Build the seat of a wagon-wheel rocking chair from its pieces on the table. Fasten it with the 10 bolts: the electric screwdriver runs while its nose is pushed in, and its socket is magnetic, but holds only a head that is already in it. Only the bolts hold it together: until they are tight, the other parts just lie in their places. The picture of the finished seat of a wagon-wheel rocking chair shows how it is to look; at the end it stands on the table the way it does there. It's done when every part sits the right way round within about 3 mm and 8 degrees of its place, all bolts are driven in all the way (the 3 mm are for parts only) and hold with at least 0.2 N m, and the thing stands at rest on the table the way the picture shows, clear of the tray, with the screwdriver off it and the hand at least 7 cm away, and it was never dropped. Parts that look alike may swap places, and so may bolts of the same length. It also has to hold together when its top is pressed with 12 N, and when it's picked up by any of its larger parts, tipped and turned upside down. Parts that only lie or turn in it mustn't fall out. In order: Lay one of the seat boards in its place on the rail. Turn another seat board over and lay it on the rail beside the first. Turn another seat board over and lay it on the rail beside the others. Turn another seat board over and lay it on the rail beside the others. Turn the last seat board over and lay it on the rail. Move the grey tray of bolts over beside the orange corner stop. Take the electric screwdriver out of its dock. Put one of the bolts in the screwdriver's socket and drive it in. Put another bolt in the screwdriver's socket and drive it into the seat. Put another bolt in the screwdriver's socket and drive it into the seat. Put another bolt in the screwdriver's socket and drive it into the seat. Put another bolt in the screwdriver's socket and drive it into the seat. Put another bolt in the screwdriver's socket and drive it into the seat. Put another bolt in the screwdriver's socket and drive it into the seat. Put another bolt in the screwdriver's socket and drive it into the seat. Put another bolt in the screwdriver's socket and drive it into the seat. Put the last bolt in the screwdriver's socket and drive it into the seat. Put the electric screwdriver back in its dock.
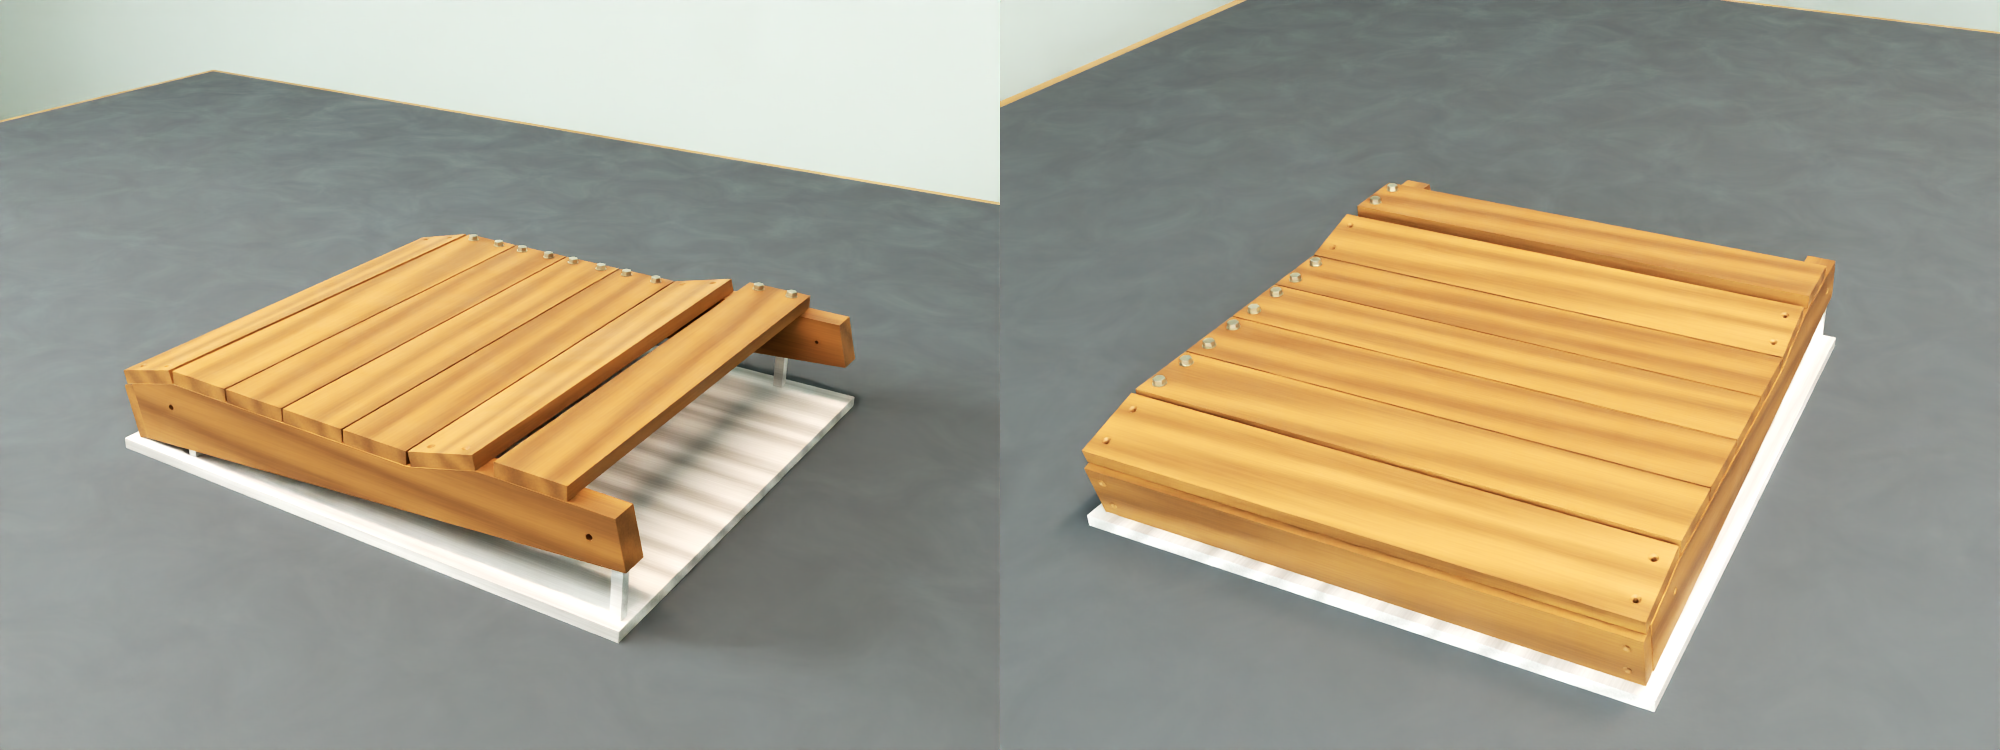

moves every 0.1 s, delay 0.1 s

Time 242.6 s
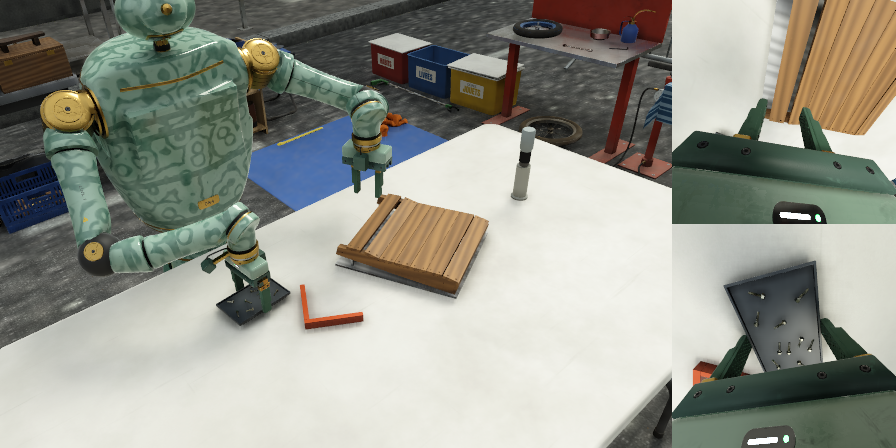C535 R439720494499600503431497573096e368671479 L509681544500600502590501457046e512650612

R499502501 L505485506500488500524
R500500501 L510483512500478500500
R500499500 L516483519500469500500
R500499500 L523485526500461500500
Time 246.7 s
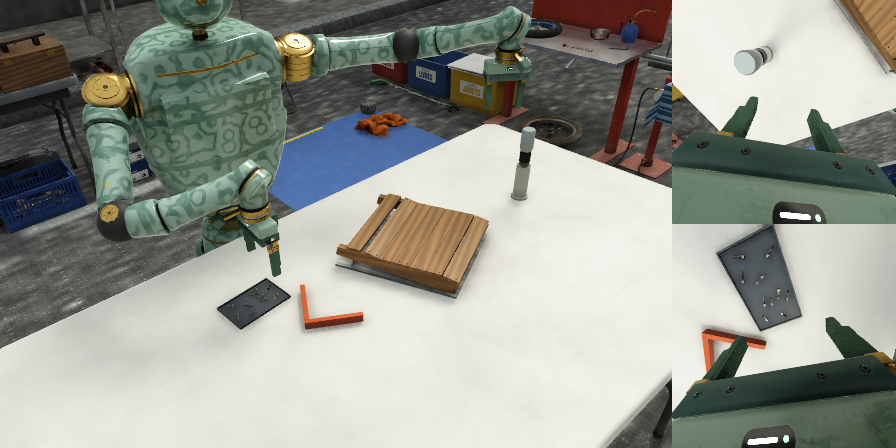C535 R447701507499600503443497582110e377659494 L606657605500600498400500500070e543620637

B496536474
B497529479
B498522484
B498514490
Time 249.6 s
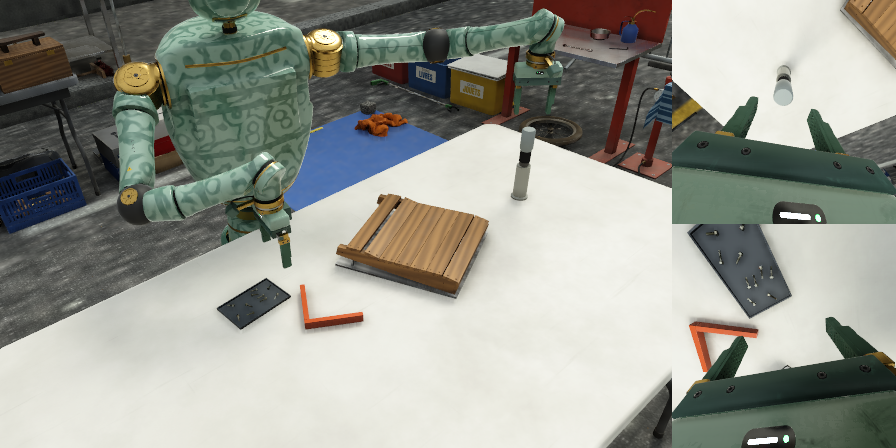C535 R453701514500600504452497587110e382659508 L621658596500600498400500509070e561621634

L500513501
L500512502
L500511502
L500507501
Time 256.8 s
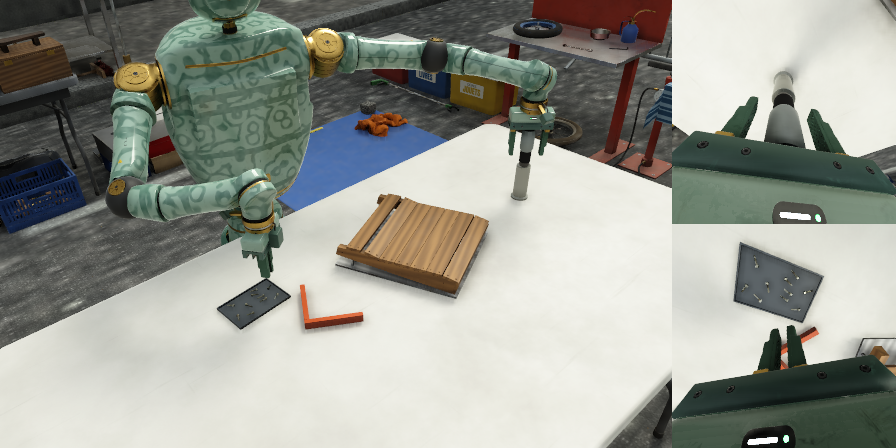C535 R450699491502600503527497596010e379652503 L621689597499600498400499509068e560628636

hold
L500500500500500500460
L500500500500500500460
L499500500500500500490
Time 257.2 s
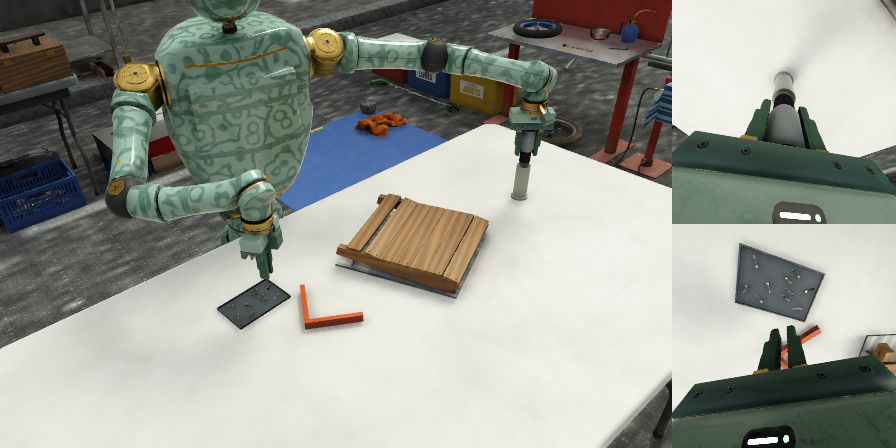C535 R450699491502600503529497596010e379652503 L621689597499600498400499508036e560628636

L499500500500500500490
L499499500500500500490
L499496500
L499492500
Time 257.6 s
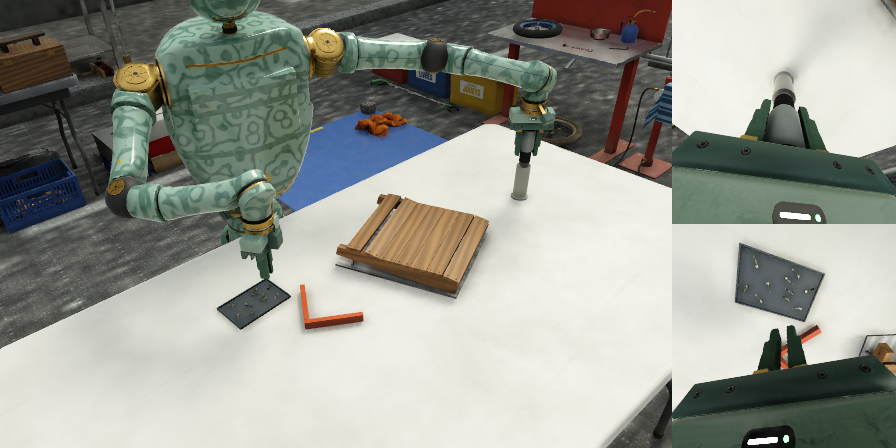C535 R450699491502600503529497596010e379652503 L621689597499600499400499508036e560628636

L500484501
R499499500 L500475501
L499468500
L499464499
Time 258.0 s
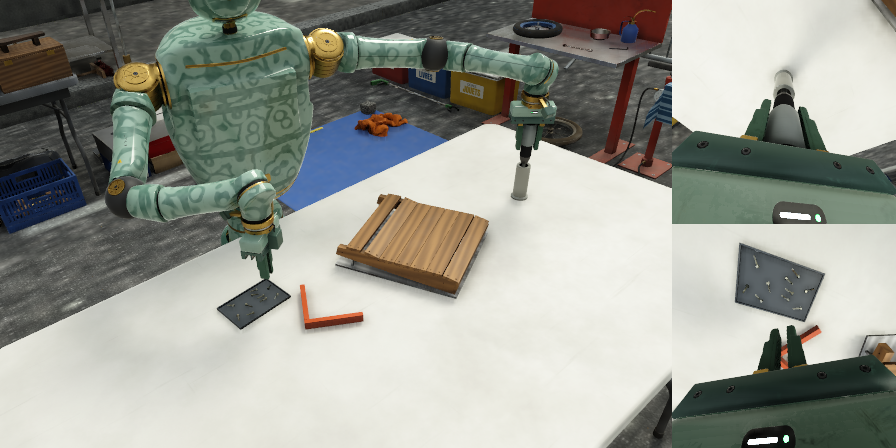C535 R450699491502600503529497596010e379652503 L621683597499600499400499508036e560626636

L500463500
L499463500
L498463499
L496465497
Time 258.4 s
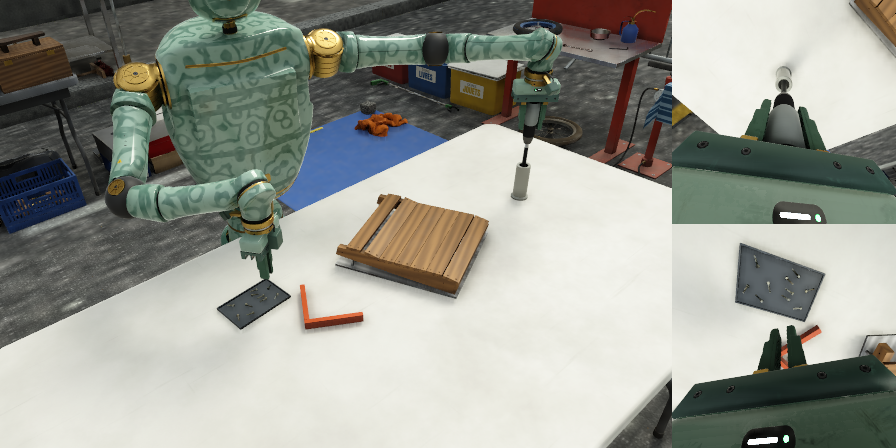C535 R450699491502600503529497596010e379652503 L621667597499600498400499508036e561623636

L489471492
L483477486
L475483479
L468489472
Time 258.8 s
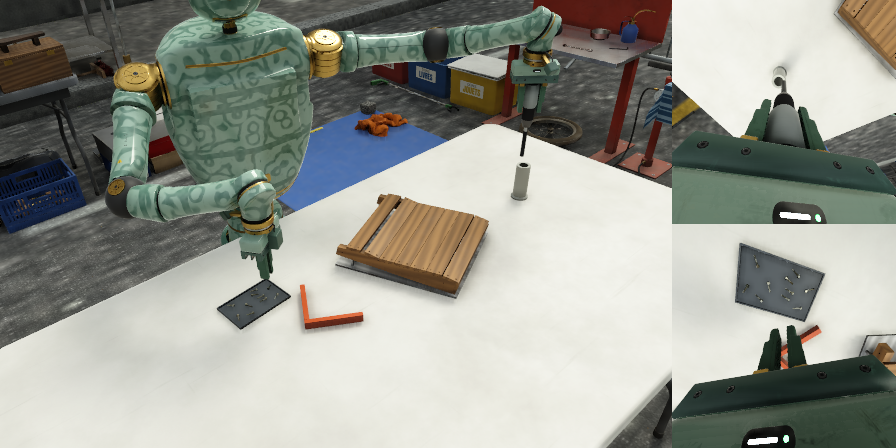C535 R450699491502600503529497596010e379652503 L617654594500600499400500508036e561620635

L463494469
L460496466
L460496466
L460496465499501501500
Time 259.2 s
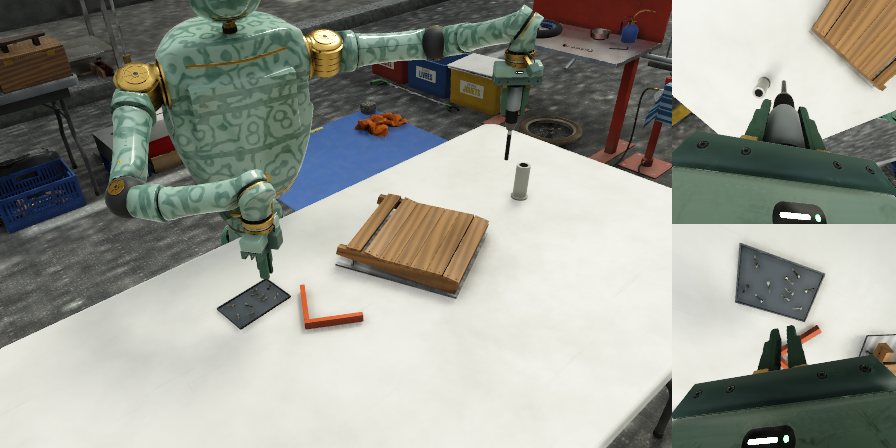C535 R450699491502600503529497596010e379652503 L602651581500600499400500508036e561619636

L459496465
L459496465
L460496466
L459497465
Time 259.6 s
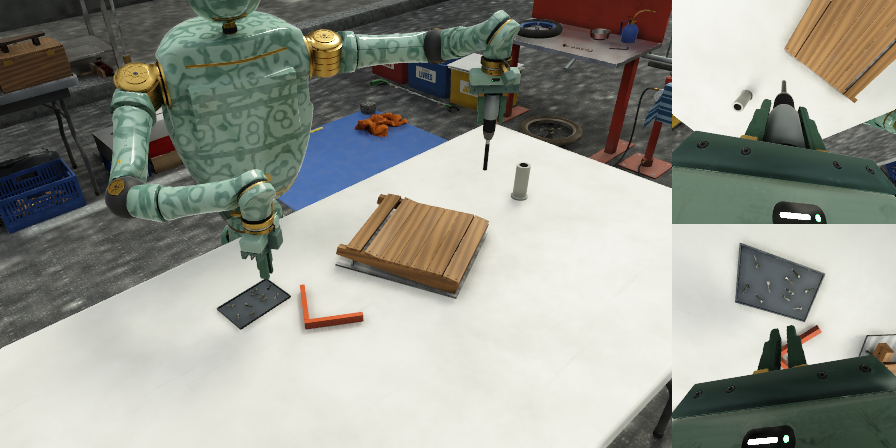C535 R450699491502600503529497596010e379652503 L584649566500600498400500509036e562620631

L459497465e502495475
L460496466
L460495467e500491472
L459496467
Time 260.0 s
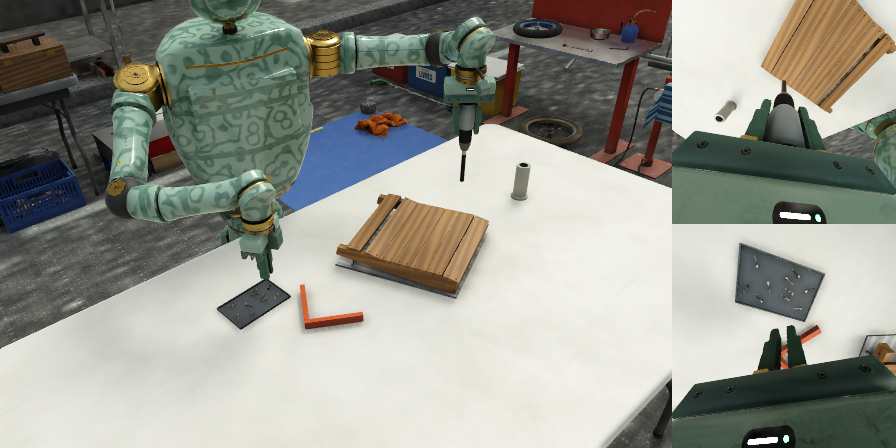C535 R450699491502600503529497596010e379652503 L567648552500600498400500509036e562619620

L460496467500500500500
L460496466
L461496466
L461495466
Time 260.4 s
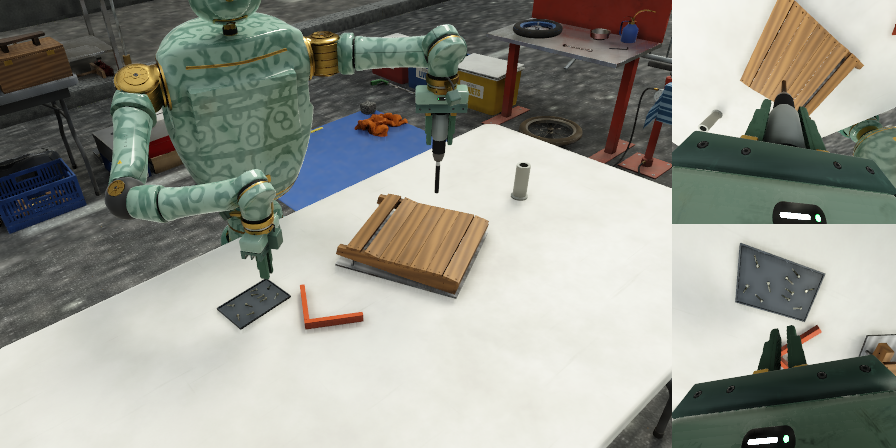C535 R450699491502600503529497596010e379652503 L549647537500600499400500509036e560615605

L461495467
L461495468
L462495468e482497462
L461496467
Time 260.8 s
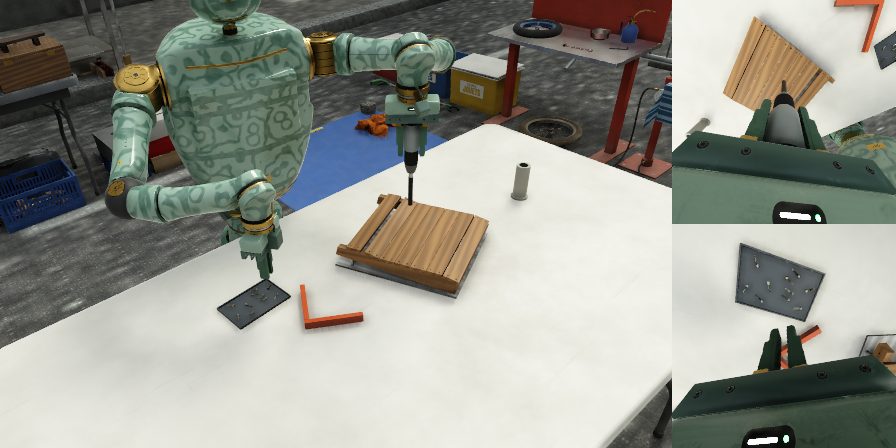C535 R450699491502600503529497596010e379652503 L531646523500600499400500509036e554612588

L461496467
L461496468
L462497469
L465498470
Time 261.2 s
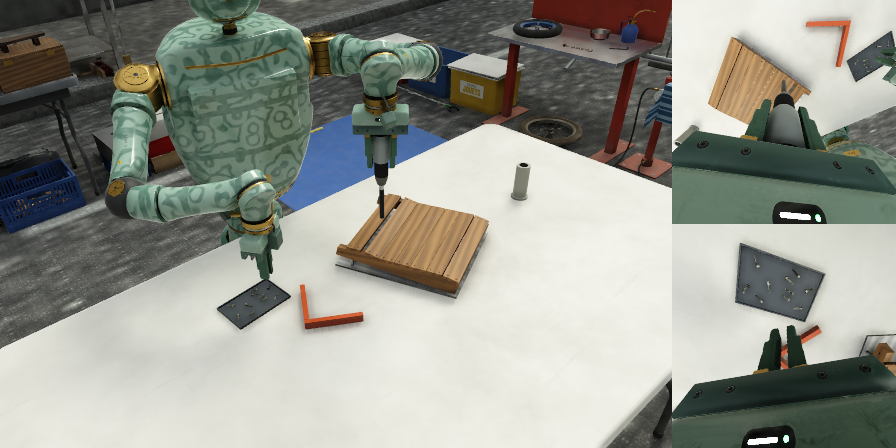C535 R450699491502600503529497596010e379652503 L514644509500600499400500509036e543609572

L471500474e473503474
L477501480
L485503488
L493503494
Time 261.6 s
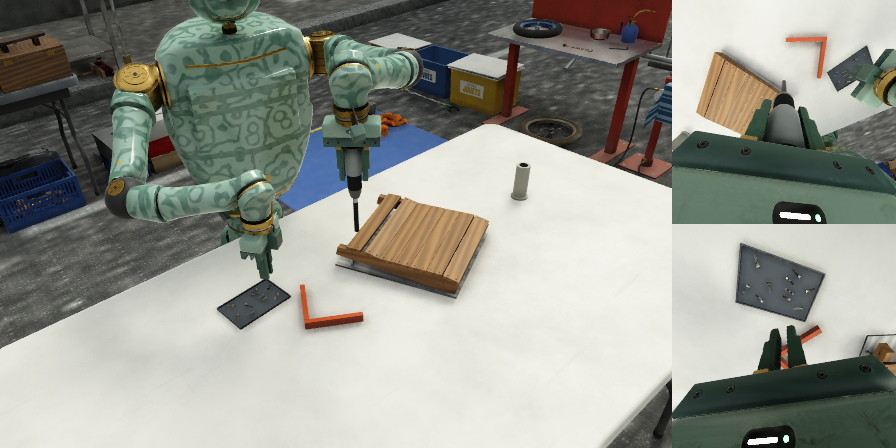C535 R450699491502600503529497596010e379652503 L501645497500600499400500509036e531609560

hold
hold
L500499501
hold
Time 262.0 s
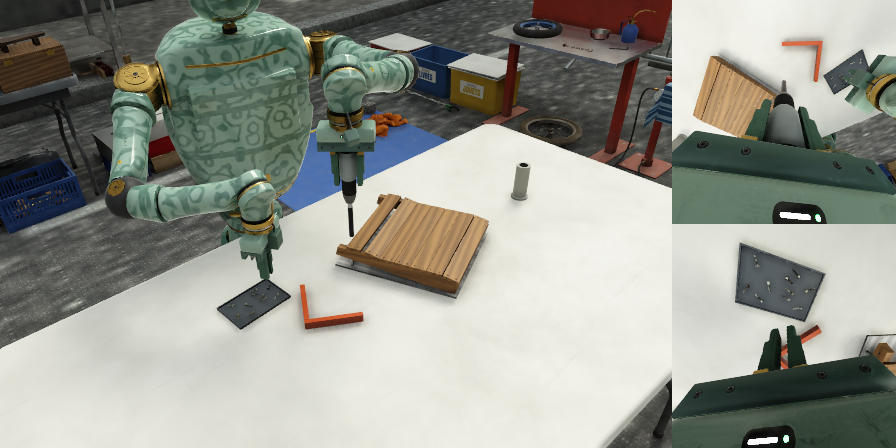C535 R450699491502600503529497596010e379652503 L499646496500600498400500509036e529610559

hold
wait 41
R497504500
R494509499500501500500
R490516498500503500500
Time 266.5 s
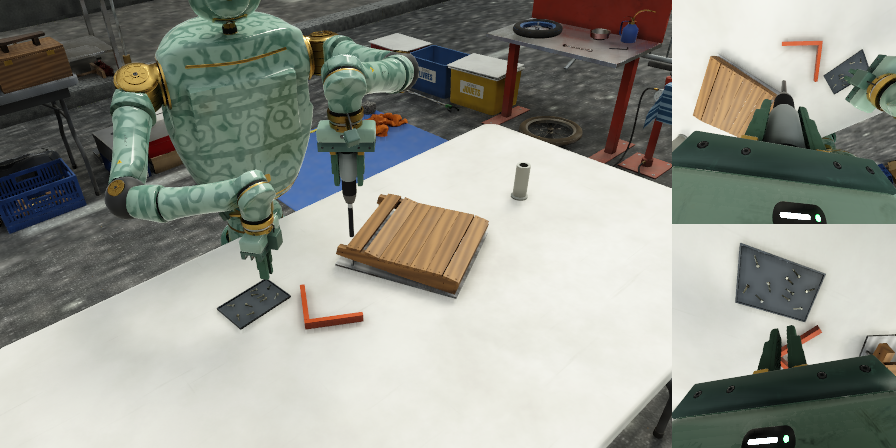C535 R450700491502600503529497596010e379652503 L499646496500600498400500509036e529610559

R486523497500505500500
R485526496500505500500
R486525496500504500500
R490518498500503500500
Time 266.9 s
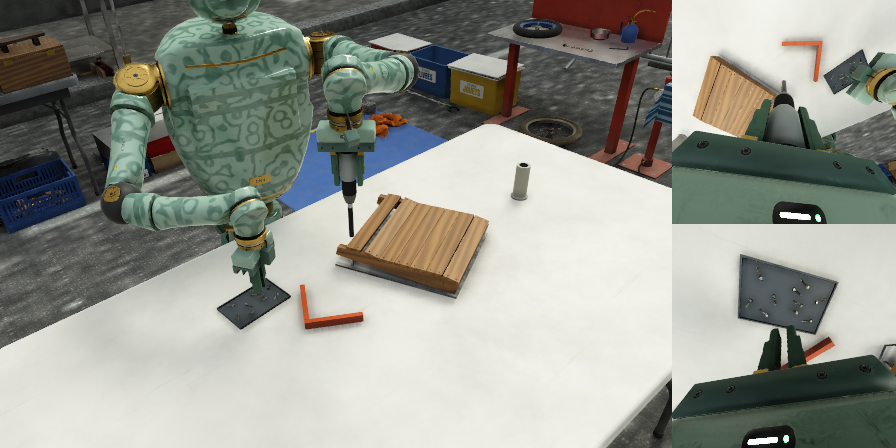C535 R444709489502600503535497594010e374657506 L499646496500600498400500509036e529610559

R494511500
R497505500499501500500
hold
hold
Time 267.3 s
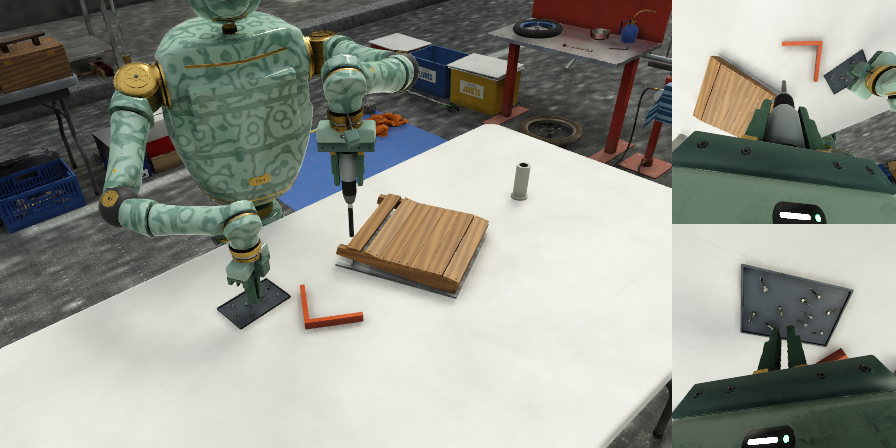C535 R441715489502600503538497593010e372660508 L499646496500600498400500509036e529610559

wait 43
R499500501
R497503502e497505504
R494506503
R493510503500499499500
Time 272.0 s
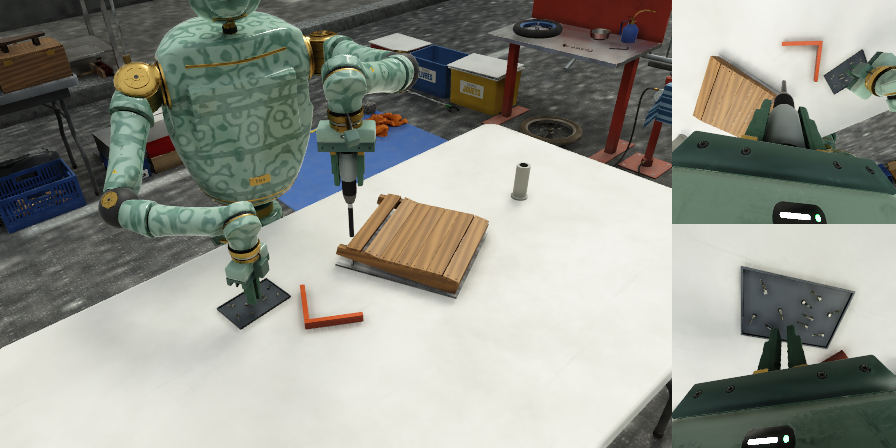C535 R441716489502600502538497592010e371661508 L499646496500600498400500509036e529610559

R493511503
R496508502
R498505501
R500504501
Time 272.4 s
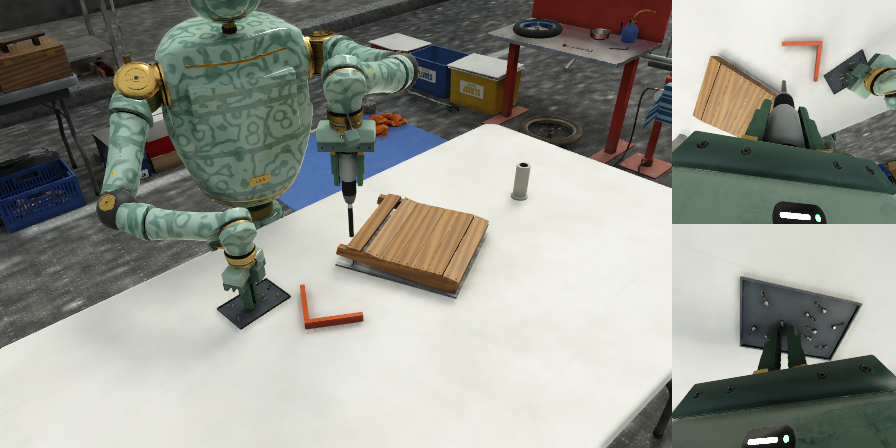C535 R438720490503600502537497593010e368663510 L499646496500600498400500509036e529610559

R500504501
R500503501
R499502501
hold
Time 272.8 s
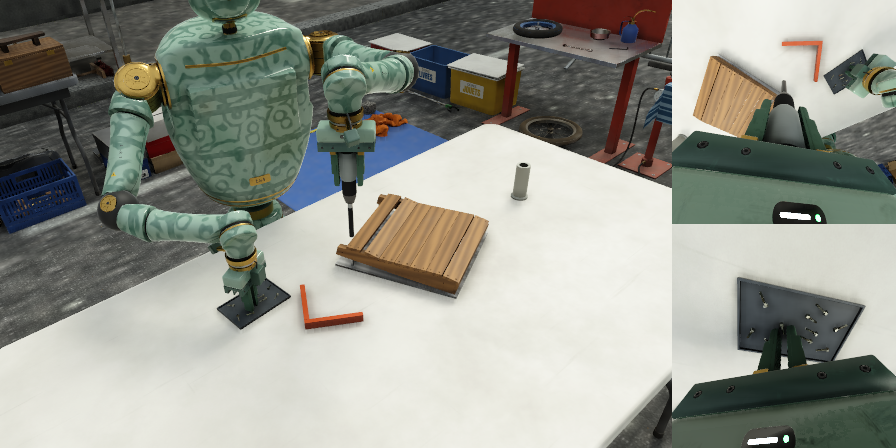C535 R438722490503600502537497593010e369664511 L499646496500600498400500509036e529610559

hold
R500500500
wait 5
R500500500500500500497
hold
R500500501
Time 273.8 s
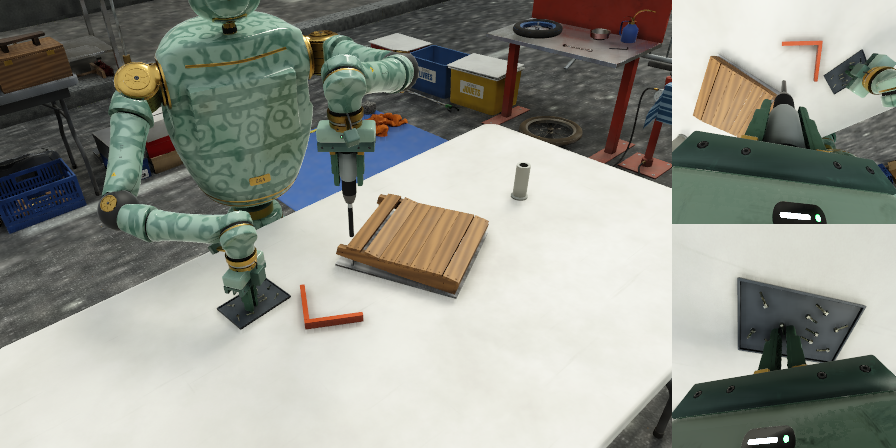C535 R438722490502600502537497593003e369664511 L499646496500600498400500509036e529610559

hold
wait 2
R499500501500500500495
hold
hold
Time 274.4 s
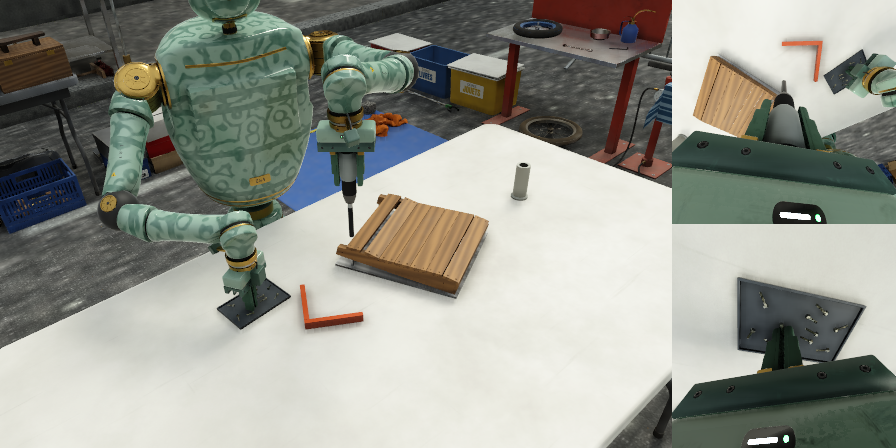C535 R438722490502600502537497593003e369664511 L499646496500600498400500509036e529610559

hold
R500500500
R500497500
R501493500500502499500
R503487501502506497500
